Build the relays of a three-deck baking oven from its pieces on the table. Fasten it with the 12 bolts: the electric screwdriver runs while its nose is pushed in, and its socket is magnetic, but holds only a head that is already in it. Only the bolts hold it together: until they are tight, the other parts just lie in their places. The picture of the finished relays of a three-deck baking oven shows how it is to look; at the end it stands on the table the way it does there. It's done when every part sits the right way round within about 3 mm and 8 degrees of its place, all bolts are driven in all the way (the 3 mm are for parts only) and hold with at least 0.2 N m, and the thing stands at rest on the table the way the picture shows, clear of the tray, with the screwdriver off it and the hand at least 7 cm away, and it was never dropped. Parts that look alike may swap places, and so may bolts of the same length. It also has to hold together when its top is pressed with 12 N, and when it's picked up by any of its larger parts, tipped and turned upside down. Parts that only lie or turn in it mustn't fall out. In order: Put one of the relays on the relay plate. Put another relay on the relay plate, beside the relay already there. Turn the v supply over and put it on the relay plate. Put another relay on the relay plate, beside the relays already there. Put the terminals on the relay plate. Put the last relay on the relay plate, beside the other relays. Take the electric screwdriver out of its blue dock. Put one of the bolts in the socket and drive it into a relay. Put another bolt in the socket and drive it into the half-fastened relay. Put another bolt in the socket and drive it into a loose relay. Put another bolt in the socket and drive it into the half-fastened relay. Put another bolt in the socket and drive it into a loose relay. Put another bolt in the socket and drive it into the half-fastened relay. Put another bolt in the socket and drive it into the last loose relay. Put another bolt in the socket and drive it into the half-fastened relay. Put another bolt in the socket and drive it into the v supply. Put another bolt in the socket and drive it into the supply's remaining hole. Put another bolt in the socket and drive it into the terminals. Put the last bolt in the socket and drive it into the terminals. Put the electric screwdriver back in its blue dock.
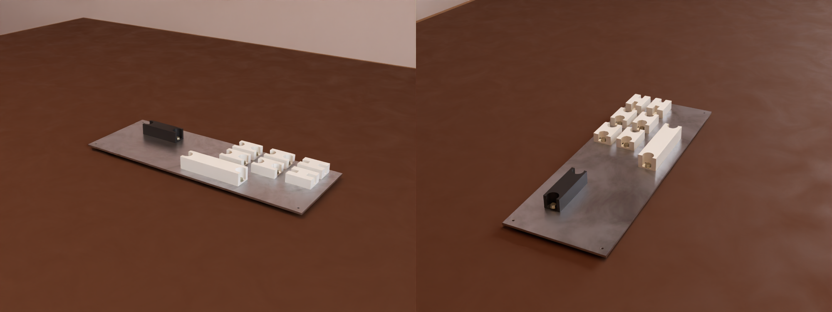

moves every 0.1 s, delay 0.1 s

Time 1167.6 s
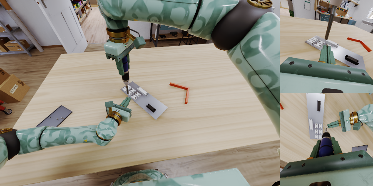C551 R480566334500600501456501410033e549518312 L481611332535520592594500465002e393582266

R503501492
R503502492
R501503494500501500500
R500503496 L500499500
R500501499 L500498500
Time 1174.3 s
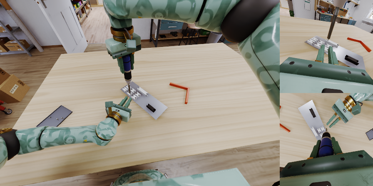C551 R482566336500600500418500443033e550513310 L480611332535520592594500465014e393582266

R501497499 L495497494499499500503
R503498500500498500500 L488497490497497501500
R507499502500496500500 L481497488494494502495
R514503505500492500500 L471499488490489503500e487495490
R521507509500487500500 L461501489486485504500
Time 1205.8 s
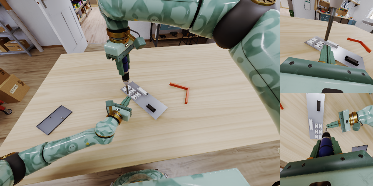C551 R480566334500600501456501410033e549517311 L481611332535521592594500465002e397595251

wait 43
R500499498500501500500
R501499497
R502500495500502500500
R504502494500503500500
R503503495500503500500
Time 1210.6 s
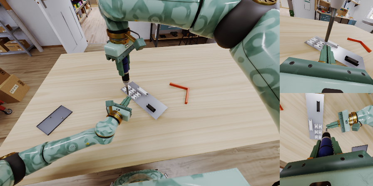C551 R480567333500600501454501411033e550516311 L481611332535521592594500465002e397595251

R501503497
R500502498500501500500
hold
R501500499500502500500
R501500499500504500500
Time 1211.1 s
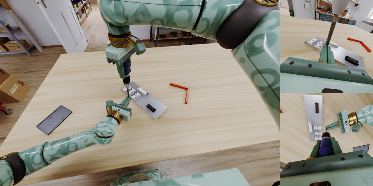C551 R481569332500600501451501413033e551517312 L481611332535521592594500465002e397595251

R501500499500508500500
R501499499500513500500
R500499499500516499500
R500499500500518499500
R500499500500518500500
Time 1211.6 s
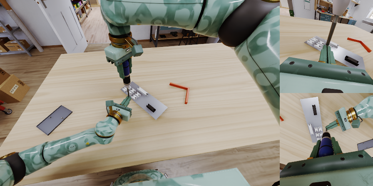C551 R481569332500600501434501425033e550514311 L481610333535520592594500465002e397595252

R500498500500517500500
R500498499500514500500 L500499499
R500498499501510500500
R500498499501506500500
hold
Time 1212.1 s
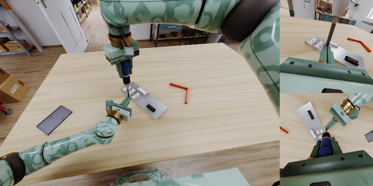C551 R481569332500600500418500443033e550512310 L481610332535521592594500465001e397595251

hold
R500497499
hold
hold
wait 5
L500501499500500500515
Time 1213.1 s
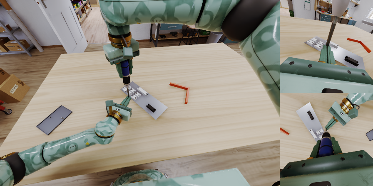C551 R481569332500600500416500445033e550512310 L481610332535520592594500465002e396595251

L500501499500500500511
L500499500
hold
hold
hold
hold
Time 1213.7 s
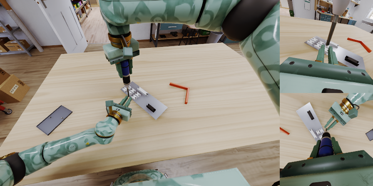C551 R481569332500600501416501445033e550512310 L481611333535520592594500465013e396595251

R501497500
R501494501
R503491505
R504491509
R504494510500501500500
R503496508
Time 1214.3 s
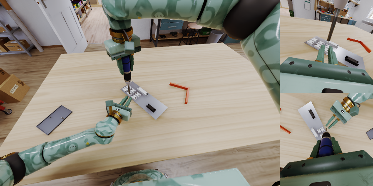C551 R482566336500600501416500446033e550511310 L481610333535520592594500465013e396595251

hold
R501498500
hold
hold
hold
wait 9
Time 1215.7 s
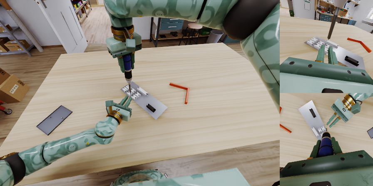C551 R483566337500600501416500446033e550511310 L481610333535520592594500465013e396595251

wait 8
L500499498
L499499497
L496498495499500500500
R500498500500499500500 L492498494498499500503
R501499503500497500500 L485499494497496499500
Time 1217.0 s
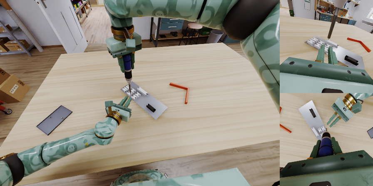C551 R483566337500600501416500446033e550511310 L480610331535521591594499465013e396595251

R503500507500494500500 L477501497494492498495
R507504514500490500500 L466504504490488497500
R510508522500485500500 L457506510487484497500
R513513530500480500500 L451506513485481496500
R515517534500478500500 L447505512483479494500
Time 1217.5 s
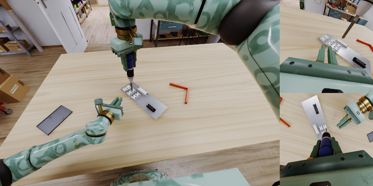C551 R486569345500600500428500431033e550518312 L463612333517536592598490486011e390593246

R515519533501479500500 L444504508482477493500
R513518529501482500500 L443503502481476493500
R510514522501487500500 L442503497481476493500
R507510514501492500500 L443503494481475492500
R504505507501496500500 L445503490480474491500
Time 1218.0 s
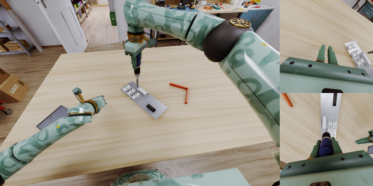C551 R493578360501600500453500411033e548528313 L433614334488564576593480531011e386589245

R501501503 L447502485479474490500
L448503478478473489500
L450504472477473487500
L455505466476473485500
L461505464477474484500
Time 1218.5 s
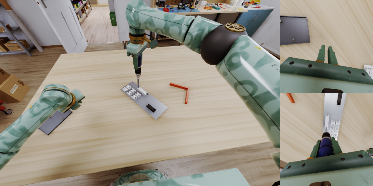C551 R493580361500600501455501410033e548529313 L408616325478589540566483573011e382586244

L468507467479477484500
L475509473483482485500
L483509480488487488500
L490508487493492492500
R501498499500499500500 L495505493496496496500
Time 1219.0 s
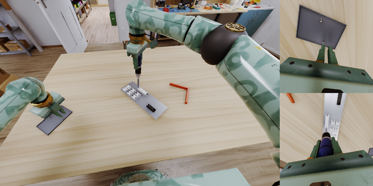C551 R493580361500600501455501411033e548529313 L392621309498600502530499595011e373577239

L498503497
hold
L500500499500500500500
hold
hold
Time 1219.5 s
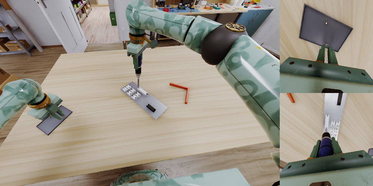C551 R493580361501600501456501410033e548529313 L391622308500600500528500596011e373577239

hold
hold
hold
hold
hold
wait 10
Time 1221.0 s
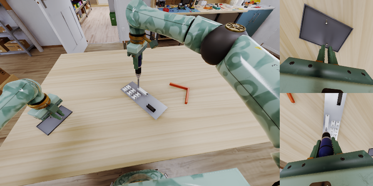C551 R493580361501600501456501410033e548529313 L391622308500600500528500596011e373577239

hold
hold
hold
hold
hold
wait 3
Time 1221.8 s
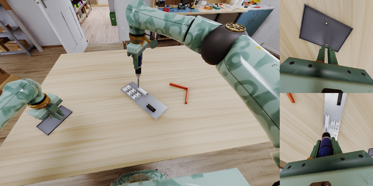C551 R493580361501600501456501410033e548529313 L391622308500600500528500596011e373577239

hold
hold
hold
hold
hold
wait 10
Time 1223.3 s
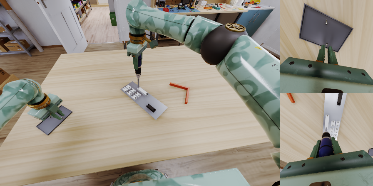C551 R493580361501600501456501410033e548529313 L391622308500600500528500596011e373577239

hold
hold
hold
hold
hold
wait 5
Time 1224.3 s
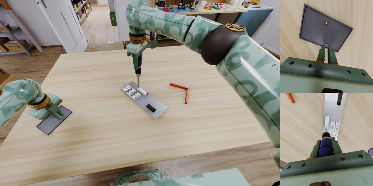C551 R493580361501600501456501410033e548529313 L391622308500600500528500596011e373577239

hold
hold
hold
hold
hold
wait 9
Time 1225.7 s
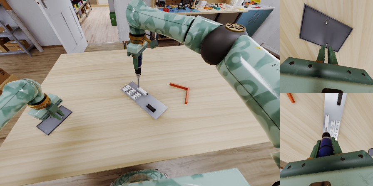C551 R493580361501600501456501410033e548529313 L391622308500600500528500596011e373577239

hold
hold
hold
hold
hold
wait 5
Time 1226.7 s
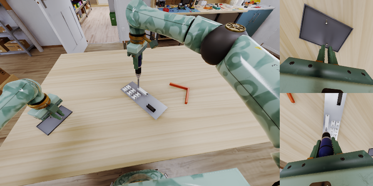C551 R493580361501600501456501410033e548529313 L391622308500600500528500596011e373577239

hold
hold
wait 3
L500500500
L498502500500499500500
L496505501
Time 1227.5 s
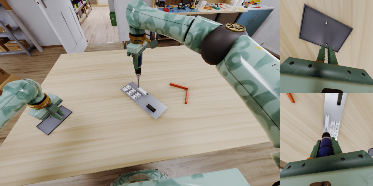C551 R493580361501600501456501410033e548529313 L391623308500600500528500596011e373577239

L497507500500499500500
L499508500
L500507500
L500504500
L500502499
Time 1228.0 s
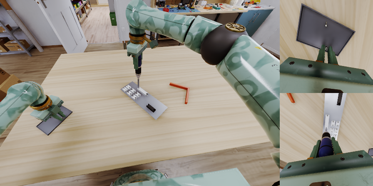C551 R493580361501600501456501410033e548529313 L390627309500600499527501596011e374578239

L500501499
hold
hold
L500499499500500500489
hold
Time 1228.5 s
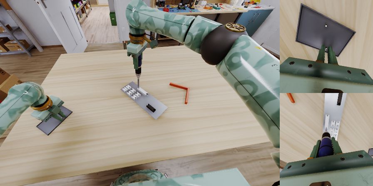C551 R493580361500600501456501410033e548529313 L390627309500600499527501596007e374579238

hold
hold
hold
L499499500
hold
L497498501
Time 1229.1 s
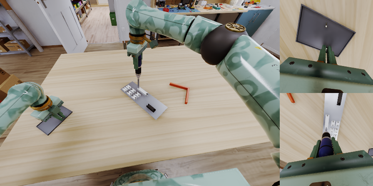C551 R493580361501600501456501410033e548529313 L389627309500600499527501596006e374579238

L495497501
L493498502
L493500503500501500500
L495501502
L498501501
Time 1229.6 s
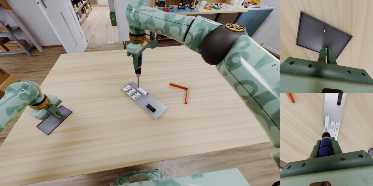C551 R493580361501600501456501410033e548529313 L386627310500600499528501596006e374578239

L499501500
L500500500501500500514
L500499500501500500505
L500499499
L501499499
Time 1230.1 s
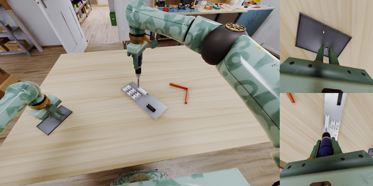C551 R493580361501600501456501410033e548529313 L386627310500600500528500596011e374579239

L503499499
L505498498
L507498497
L506499497
L504499498
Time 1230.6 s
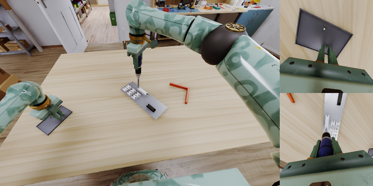C551 R493580361501600501456501410033e548529313 L388627310500600500528500596011e374579239

hold
hold
hold
hold
hold
hold
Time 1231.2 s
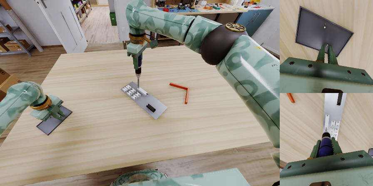C551 R493580361501600501456501410033e548529313 L389627309500600500528500596011e374579239

hold
hold
hold
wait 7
R500499499 L500499500
R500501499 L499500500500499500500
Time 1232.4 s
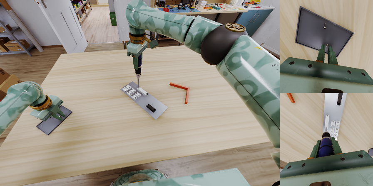C551 R493580361501600501456501410033e548529313 L389627309500600500528500596011e374579239

R500503500 L499501500500498500500
R500504500
R500505500 L500500499500499500489
R501504500 L500500499
R501503499
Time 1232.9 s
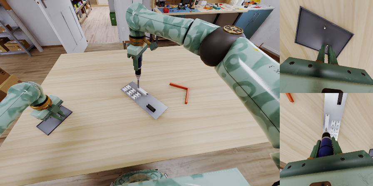C551 R493583362501600501456501410033e548531313 L388627310500600500526500597002e374579239

R501503498
R500503498
R500502499 L500499500
R500501499 L501498501500501500500
L503495501
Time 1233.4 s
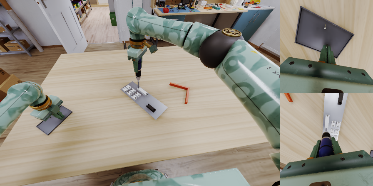C551 R493585361500600501456501410033e548532314 L388627310500600500526500597002e374579239

R501500500 L507492502500503502500
L512487504501506503500
R500499499 L520485507502510504500e505501512
R500499499 L528484510503515506500
L536485513504519508500
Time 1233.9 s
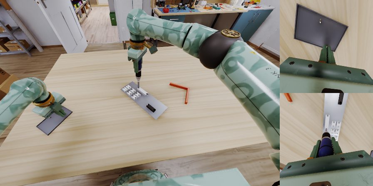C551 R493585361501600501456501410033e548532314 L395622313495600502537500593002e376579245

L544487516505522509500
R500499499 L548491518507524509500e524513525
L549494518508526509500
R501499499 L549496518509527509500
L549498518510526507500
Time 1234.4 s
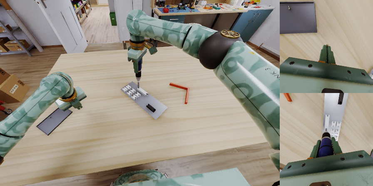C551 R493586361501600501456501410033e548532314 L419617322482597518573501568002e388585257

L550499519511526506500e530519510
L551499519512527505500
L552498519513527504500
L553499520513527503500
L555500521513527501500
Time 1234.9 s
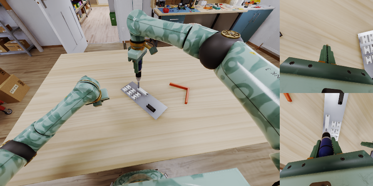C551 R493586361500600501456501410033e549533314 L446616333488588545597500525002e402591264

L556499521513527500500
L556498520513526499500
L554497519512524498500
L551498517511521497500
L546500515508517497500
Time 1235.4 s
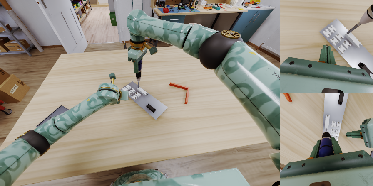C551 R493586361500600501456501410033e548532314 L475616344513576564598501479002e410589271

L539502513505512497500
L529502509503507498500
L519502505
L510502502
L504501500500500499500
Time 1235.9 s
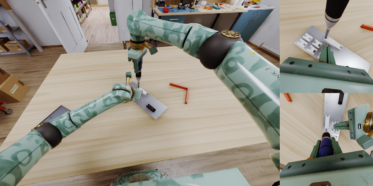C551 R493586361500600501456501410033e548533314 L492617350525571566593500464002e418588275

hold
hold
hold
hold
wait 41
L500501500
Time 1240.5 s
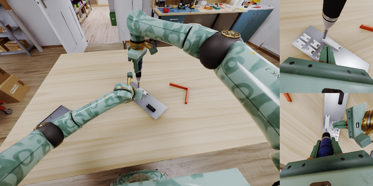C551 R493586361500600501456501410033e549533314 L492617350525571566593500464002e418589275

L501503500
L501505501
R500499500 L501506501
R500501500 L501506500
R500502499 L500506499
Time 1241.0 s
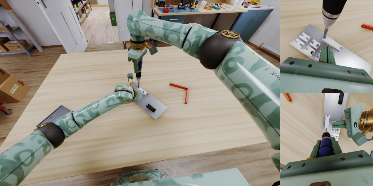C551 R493586362500600500456500410033e548533314 L493620351525571566593500464002e419589275

R500503499 L500505500
R500504499 L500504501
R501505499 L501502500
R501506500 L501503500
hold
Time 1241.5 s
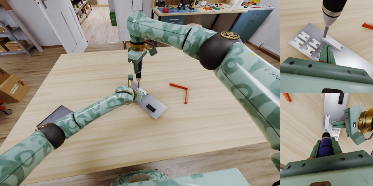C551 R493587362500600501456501410033e549533314 L493622351525570566594500465002e419589275

R500505501
R501505501
hold
L501503500
hold
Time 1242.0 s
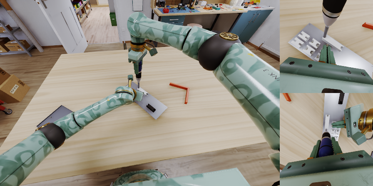C551 R494588362500600501456501410033e548534314 L493622351525570566594500465002e419590275

R500505500
hold
hold
hold
hold
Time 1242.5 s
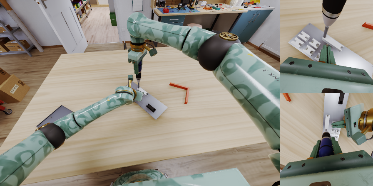C551 R493588362500600501456501410033e548534314 L493622351525570566594500465002e419590275

R500505500
hold
hold
hold
hold
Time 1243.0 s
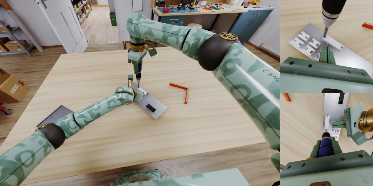C551 R493588362501600501456501410033e548534314 L493622351525570566594500465002e419590275

R500505500
hold
hold
R501505500
hold
